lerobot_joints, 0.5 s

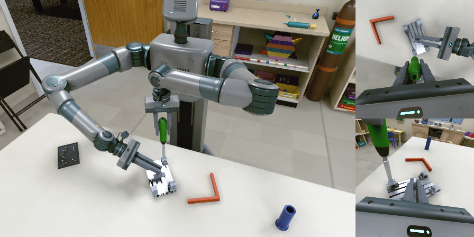R joints 86 34 -112 107 -30 19 -79, 524 69 61, -10 88 -45, 99 11 -1, 10. L joints 108 27 -90 124 -73 88 -58, 443 63 209, 0 0 -100, 43 -90 0, 36. Torso joints 595. Base. Camera 1135 379 889, -73 -27 -63, -35 94 1
{"right_j1.pos": 86.0, "right_j2.pos": 33.7, "right_j3.pos": -111.9, "right_j4.pos": 106.9, "right_j5.pos": -30.4, "right_j6.pos": 19.4, "right_j7.pos": -78.9, "right_grip.pos": 7, "left_j1.pos": 107.5, "left_j2.pos": 26.7, "left_j3.pos": -89.5, "left_j4.pos": 123.9, "left_j5.pos": -72.6, "left_j6.pos": 87.9, "left_j7.pos": -57.6, "left_grip.pos": 28, "t1.pos": 594.6, "forward.pos": 0.0, "left.pos": 0.0, "turn_left.pos": 0.0}

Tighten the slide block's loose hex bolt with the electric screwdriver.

{"right_j1.pos": 85.9, "right_j2.pos": 33.3, "right_j3.pos": -112.5, "right_j4.pos": 106.7, "right_j5.pos": -30.6, "right_j6.pos": 19.3, "right_j7.pos": -78.9, "right_grip.pos": 8, "left_j1.pos": 106.2, "left_j2.pos": 28.2, "left_j3.pos": -91.1, "left_j4.pos": 123.0, "left_j5.pos": -74.7, "left_j6.pos": 87.5, "left_j7.pos": -60.3, "left_grip.pos": 21, "t1.pos": 596.1, "forward.pos": 0.0, "left.pos": 0.0, "turn_left.pos": 0.0}
